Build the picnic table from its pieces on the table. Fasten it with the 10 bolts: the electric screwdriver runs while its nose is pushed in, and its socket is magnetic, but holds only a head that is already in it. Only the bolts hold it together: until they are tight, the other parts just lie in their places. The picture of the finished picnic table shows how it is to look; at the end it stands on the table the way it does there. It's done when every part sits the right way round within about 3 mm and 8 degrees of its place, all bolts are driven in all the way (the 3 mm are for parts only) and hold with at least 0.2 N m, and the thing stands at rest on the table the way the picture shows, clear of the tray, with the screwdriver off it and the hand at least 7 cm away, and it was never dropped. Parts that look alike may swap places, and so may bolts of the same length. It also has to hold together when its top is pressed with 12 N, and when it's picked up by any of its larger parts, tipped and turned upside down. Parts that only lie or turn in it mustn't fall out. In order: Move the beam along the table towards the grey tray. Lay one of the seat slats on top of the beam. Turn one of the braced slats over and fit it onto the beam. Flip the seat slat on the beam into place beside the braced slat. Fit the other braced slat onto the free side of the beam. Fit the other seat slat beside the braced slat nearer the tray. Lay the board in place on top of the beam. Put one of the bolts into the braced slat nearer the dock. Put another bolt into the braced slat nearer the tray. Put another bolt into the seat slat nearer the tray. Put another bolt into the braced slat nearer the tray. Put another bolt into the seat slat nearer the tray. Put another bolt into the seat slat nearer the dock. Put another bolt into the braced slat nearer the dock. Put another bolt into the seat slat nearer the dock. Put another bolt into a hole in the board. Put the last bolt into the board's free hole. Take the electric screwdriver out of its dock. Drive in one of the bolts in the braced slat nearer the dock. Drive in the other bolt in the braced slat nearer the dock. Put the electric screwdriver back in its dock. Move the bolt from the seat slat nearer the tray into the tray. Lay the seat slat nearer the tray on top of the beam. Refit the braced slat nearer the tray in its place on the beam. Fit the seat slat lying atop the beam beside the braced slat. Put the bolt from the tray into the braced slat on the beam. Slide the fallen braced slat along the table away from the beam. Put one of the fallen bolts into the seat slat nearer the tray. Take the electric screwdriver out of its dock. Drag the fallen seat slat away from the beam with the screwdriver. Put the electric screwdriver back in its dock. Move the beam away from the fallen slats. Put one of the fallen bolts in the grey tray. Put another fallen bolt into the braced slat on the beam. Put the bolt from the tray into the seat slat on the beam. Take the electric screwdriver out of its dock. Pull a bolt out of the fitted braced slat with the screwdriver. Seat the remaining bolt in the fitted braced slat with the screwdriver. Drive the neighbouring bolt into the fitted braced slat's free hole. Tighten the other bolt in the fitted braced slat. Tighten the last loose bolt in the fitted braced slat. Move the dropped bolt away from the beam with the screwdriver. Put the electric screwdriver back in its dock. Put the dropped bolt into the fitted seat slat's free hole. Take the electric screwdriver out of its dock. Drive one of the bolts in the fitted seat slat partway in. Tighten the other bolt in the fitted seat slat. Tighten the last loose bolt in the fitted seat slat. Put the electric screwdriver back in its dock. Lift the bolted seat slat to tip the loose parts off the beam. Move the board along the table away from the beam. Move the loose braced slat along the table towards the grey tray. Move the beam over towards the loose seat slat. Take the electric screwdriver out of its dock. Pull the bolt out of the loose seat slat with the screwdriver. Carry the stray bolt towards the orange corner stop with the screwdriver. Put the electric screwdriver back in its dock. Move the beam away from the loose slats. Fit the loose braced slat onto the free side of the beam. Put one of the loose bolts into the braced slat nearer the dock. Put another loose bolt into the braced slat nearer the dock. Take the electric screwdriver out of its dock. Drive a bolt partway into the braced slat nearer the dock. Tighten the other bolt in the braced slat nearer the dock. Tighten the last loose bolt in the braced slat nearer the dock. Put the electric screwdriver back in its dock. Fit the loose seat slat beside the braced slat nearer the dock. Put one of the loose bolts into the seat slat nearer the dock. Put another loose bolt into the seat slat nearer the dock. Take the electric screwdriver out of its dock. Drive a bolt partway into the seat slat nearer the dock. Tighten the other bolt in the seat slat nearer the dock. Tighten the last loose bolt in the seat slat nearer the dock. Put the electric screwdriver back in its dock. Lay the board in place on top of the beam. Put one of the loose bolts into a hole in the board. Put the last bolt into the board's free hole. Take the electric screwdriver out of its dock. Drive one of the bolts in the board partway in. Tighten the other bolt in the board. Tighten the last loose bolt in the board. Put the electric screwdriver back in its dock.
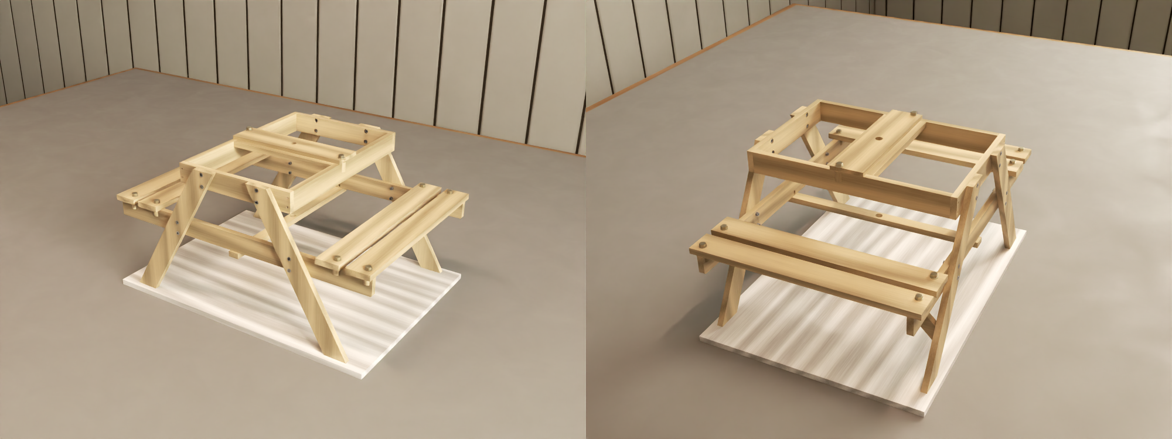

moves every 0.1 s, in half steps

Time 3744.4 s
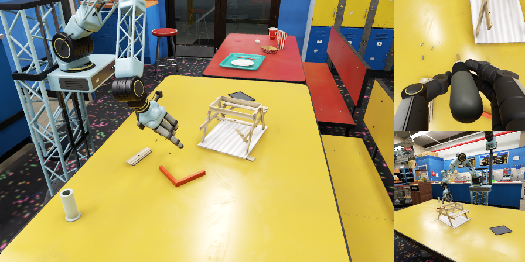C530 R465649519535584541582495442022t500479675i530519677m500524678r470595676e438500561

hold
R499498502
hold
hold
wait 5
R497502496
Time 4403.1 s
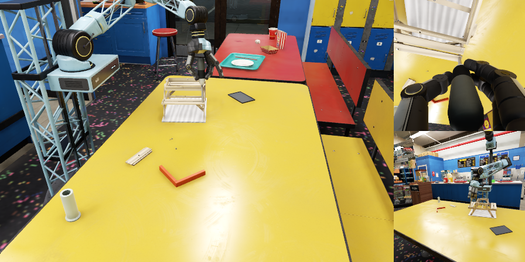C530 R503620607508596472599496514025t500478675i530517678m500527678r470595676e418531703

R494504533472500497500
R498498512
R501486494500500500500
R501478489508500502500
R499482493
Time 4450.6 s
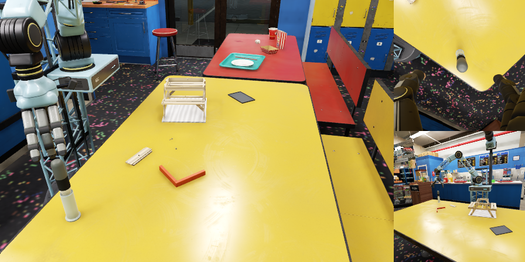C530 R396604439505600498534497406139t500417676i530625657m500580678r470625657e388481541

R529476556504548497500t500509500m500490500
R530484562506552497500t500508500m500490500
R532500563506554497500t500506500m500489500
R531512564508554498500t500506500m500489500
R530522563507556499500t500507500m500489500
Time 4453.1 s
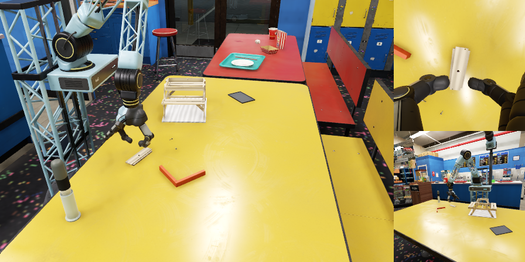C530 R435662517497600503411496545033t500470658i530623658m500526660r470625657e441495578

R510558524499520502500
R506540514499512502500
R502524505
R500510500
R500504500
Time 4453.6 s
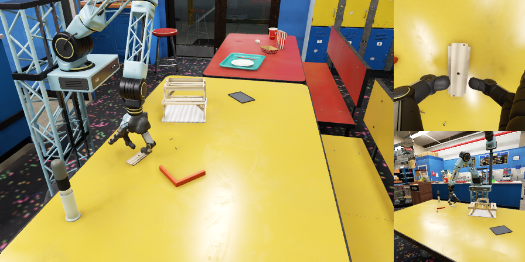C530 R436670519495600503414495551033t500471658i530623658m500527660r470625657e447501576

hold
hold
hold
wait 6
R500506500
R501516498500502500500
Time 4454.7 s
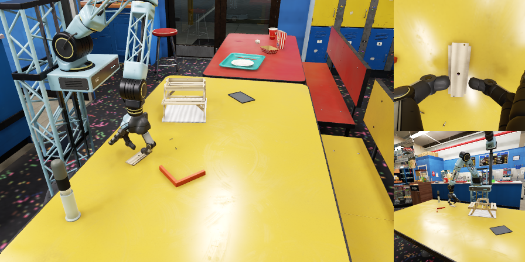C530 R436671519496600503414495551033t500471658i530623658m500527660r470625657e447502576

R501526498
R500530500499500497500
R498524499
R496514498500500500500
R499508502
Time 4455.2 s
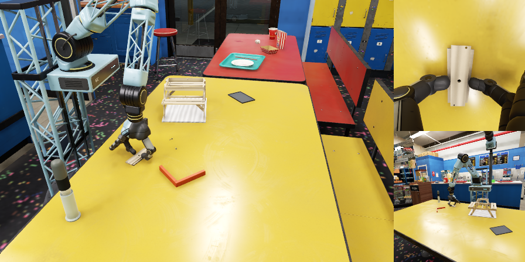C530 R436677519496600503415495552032t500471657i530623658m500527660r470625657e448505571

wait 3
Rt500499501
hold
Rt500499502
Rt500501501m500498500
Rt500505501m500495500
Rt500508500m500491500
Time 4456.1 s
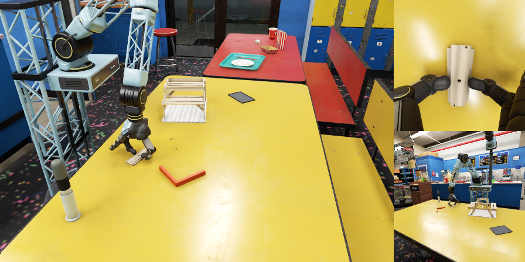C530 R436677519496600503414496552029t500473657i530623658m500525660r470625657e448505571

Rt500503501m500497500
Rt500499500i500499500m500498499r500497503
Rt500499499i500497503r500493506
Rt500501499i500496503m500497498r500493506
Ri500498502m500498499r500493505
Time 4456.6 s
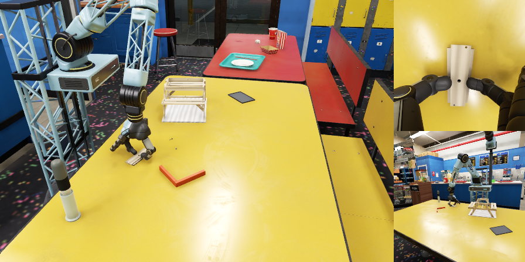C530 R436677519496600503414496552025t500474657i530620662m500523660r470621661e448505571

Rr500494504
Ri500496503r500494504
Ri500497502r500496503
Rr500497502
Ri500497502
Ri500496502m500498500r500499501
Ri500496503
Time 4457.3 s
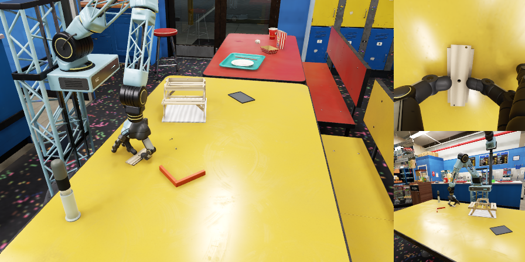C530 R436677519496600503415495552025t500474657i530612667m500523659r470611667e448505571

hold
Ri500499501
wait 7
R500500500
R500496500
R501488503500498500500t500502500
R502476510500492500500
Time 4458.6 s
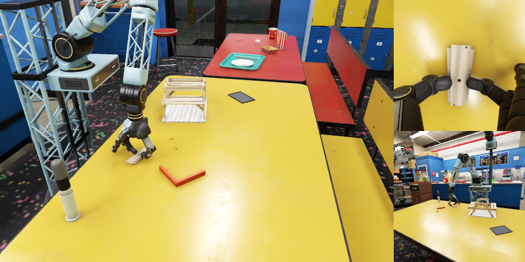C530 R436676519496600503414495551025t500475657i530610668m500522660r470611668e447505572

R505468521500484500500
R513460534500470500500m500497499
R520454547500456500500
R523452562501444503500
R528452571501438503500t500502499
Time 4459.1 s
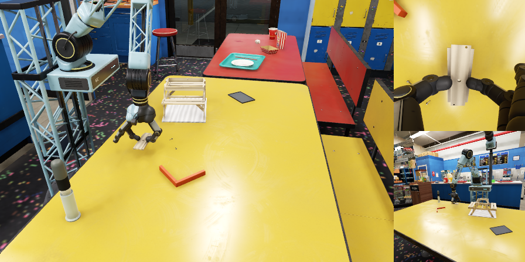C530 R441663532495600501401495514024t500475658i530610668m500522660r470611668e441494584

R529454572501436503500
R530456571501436503500
R529458568502438501500
R528458570502438501500
R530460571501436503500
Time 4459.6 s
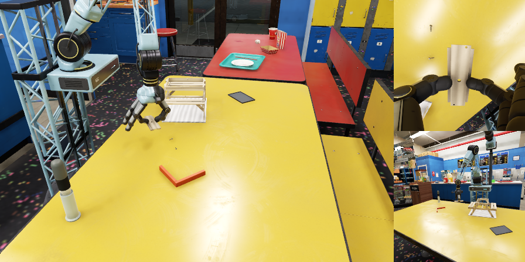C530 R448651551494600498411494455024t500475658i530610668m500522660r470611668e431482601

R532464572501436503500
R531466573502438501500
R528466571502438501500
R528468571502436501500
R529470572501436503500
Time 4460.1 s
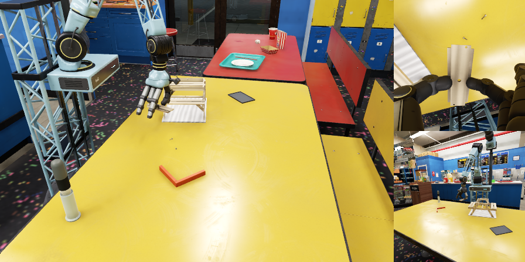C530 R456642571495600495453493412024t500475658i530610668m500522660r470611668e419474614

R528470571501438503500
R528472571502438501500
R528476570502438501500
R528480570502436501500
R529482572502436501500
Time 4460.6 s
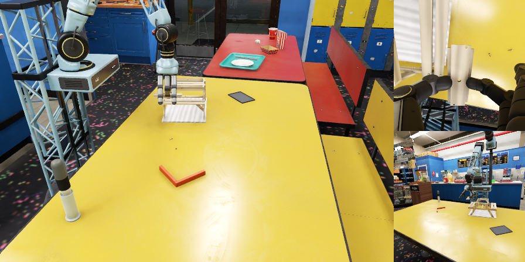C530 R464636590498600493511493401024t500475658i530610668m500522660r470611668e410469620

R528484571502438501500
R527486573502438501500
R527490573502436501500
R528492571502436501500
R529494572502438501500
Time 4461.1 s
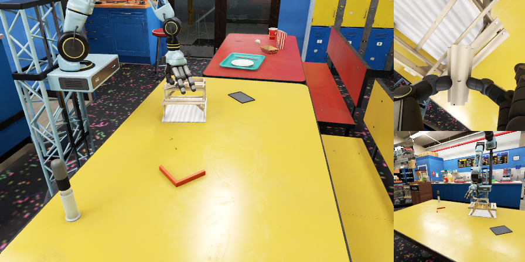C530 R472632610501600493566494425024t500475658i530610668m500522660r470611668e406468623

R530496571502438501500
R528496570501436503500
R528496570502436501500
R525496568502440501500
R523500560502446501500
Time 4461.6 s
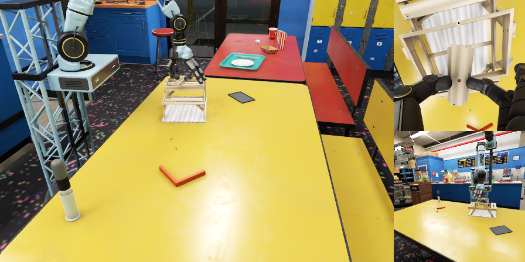C530 R479632629503600494597496475024t500475658i530610668m500522660r470611668e408469625

R519506549502456501500
R513512532502470501500
R507514517502484501500
R503510506503494499500
R502506501501498498500
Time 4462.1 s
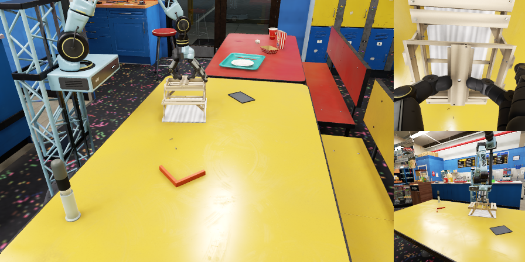C530 R482634635503600496600496495024t500475658i530610668m500522660r470611668e413471626

hold
hold
hold
hold
R500500500
Rm500498500
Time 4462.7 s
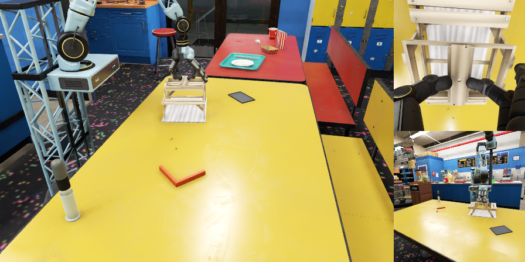C530 R482635635504600496600496495024t500475658i530610668m500522660r470611668e413472626

hold
hold
Rt500502499m500497499
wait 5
R501504498
R501508498
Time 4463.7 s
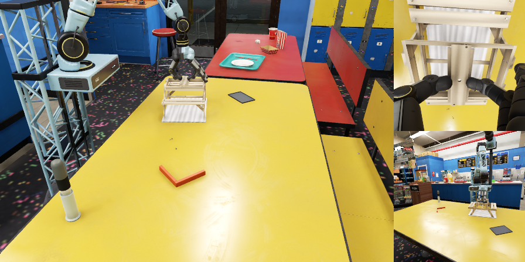C530 R482635635504600496600496495024t500475657i530610668m500522661r470611668e413472626

R503508499
R500506500
R500504500
hold
hold
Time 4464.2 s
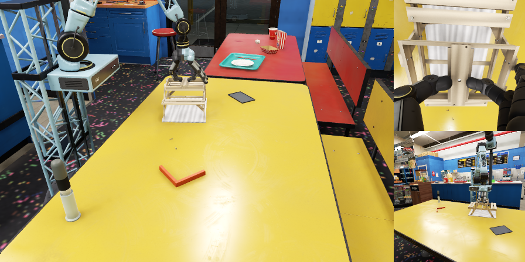C530 R482637635504600496600496495024t500475657i530610668m500522661r470611668e415473626

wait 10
R499500502
hold
R499502502501500498500
R500504500504500497500
R500504500506500497500
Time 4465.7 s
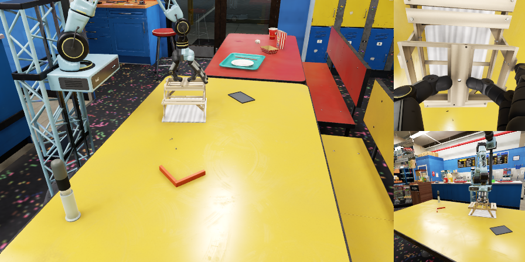C530 R482637635505600497600495495024t500475657i530610668m500522661r470611668e414472626

R499504497506500497500
R498502499
R500502500503500499500
hold
Rt500502500m500496498
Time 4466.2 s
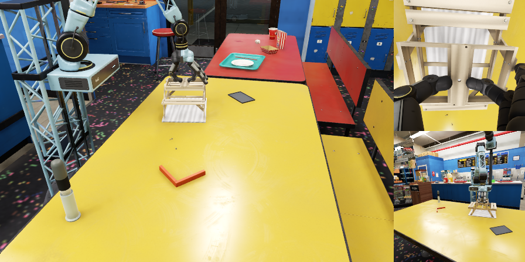C530 R482638635507600500600493495024t500475657i530610668m500522661r470611668e415472623

hold
hold
R500500500
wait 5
Rt500502499
Rt500501499m500498499
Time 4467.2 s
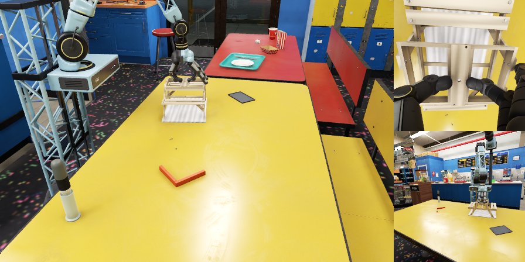C530 R482638635507600500600494495024t500475658i530610668m500522660r470611668e415472623

Rt500500501m500499500
Rt500499500m500501500
hold
Rt500498500m500502500
Rt500498500m500502500
Rt500497500m500502500
Rt500498500
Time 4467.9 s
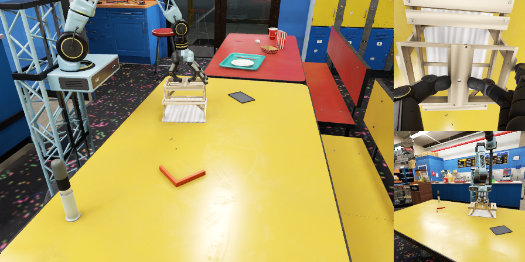C530 R482638635507600500600493495029t500473658i530610668m500525661r470611668e415472623

R498496499t500499500i500506495r500506496
R498488499i500510492r500510493
R500476500i500511492r500510492
R499466502t500501500i500508494r500508494
R501464503i500505496
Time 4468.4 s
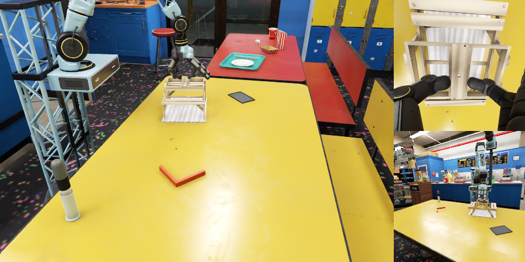C530 R482632635507600500600493495029t500472658i530623659m500525661r470623659e411470622

R502472501r500503497
R503482499i500503497r500501499
Rr500502498
Rr500504496
Ri500504496
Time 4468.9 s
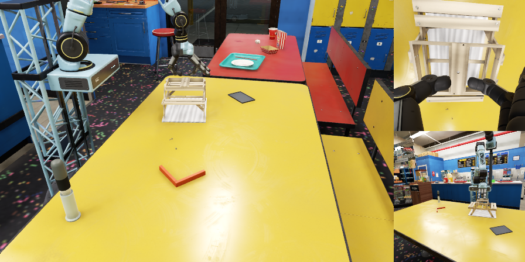C530 R482629635507600500600493495029t500473658i530622660m500525661r470622659e408469621

Ri500504496
Rr500503497
hold
Ri500503497r500503497
hold
Ri500504496
Rr500503497
Ri500503497
hold
Rr500503497
hold
Ri500503497r500503497
Rr500503497
Rr500503497
Ri500503497r500503497
hold
Ri500503497
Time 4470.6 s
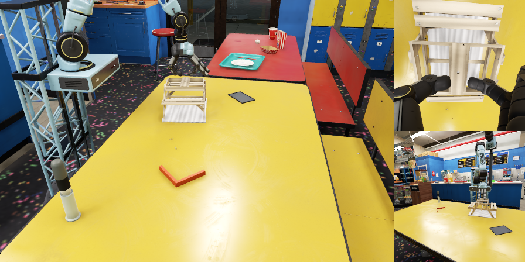C530 R482629635507600500600493495029t500473658i530618663m500525661r470616665e408469621

Ri500506494
Rr500506495
hold
hold
Rr500505496
Rr500505496
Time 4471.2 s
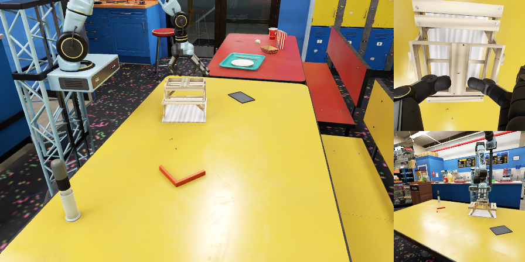C530 R482629635507600500600493495029t500473658i530619662m500525661r470620662e408469621

Rr500505496
Rr500504496
hold
hold
hold
hold
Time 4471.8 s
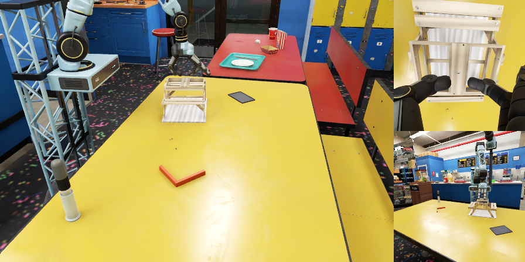C530 R482629635507600500600493495029t500473658i530619662m500525661r470624657e408469621

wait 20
R498500495498500499500t500503500m500496499
R500500484495500497500t500507500m500492499
R497502467490500493500t500510500m500489499
R493504444486502488500t500500499m500498499
R491508427482500486500t500505497i500503497m500491495r500496504
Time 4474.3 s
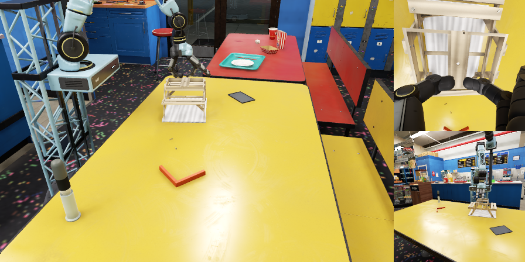C530 R482629628511599494599488495013t500480658i530619662m500516660r470624657e406468623

R491512416479500484500t500510494i500499500m500483490r500493506
R490520408479498484500t500515492i500496503m500477486r500493506
R491524407481496485500t500513494i500495504m500482491r500492506
R492528405482494486500t500511496i500496503m500488495r500492506
R493532403483492489500t500509497m500489496r500492506
